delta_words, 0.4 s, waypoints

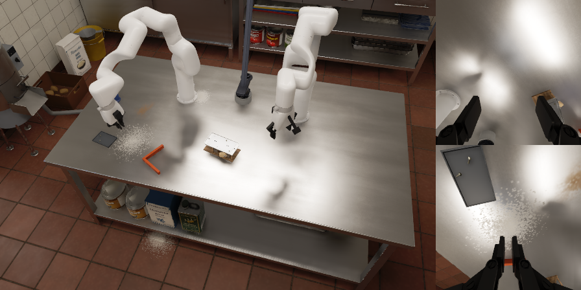R -559 1265 1253, 11 99 10, 62 -15 77, 11. L 237 1185 1096, 0 100 0, -83 0 -55, 84. Camera 2156, -3 76 65, 100 4 0

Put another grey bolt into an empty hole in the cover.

R left 73 down 21 near 8 tipaway 3 cw 31 tipleft 6 L right 0
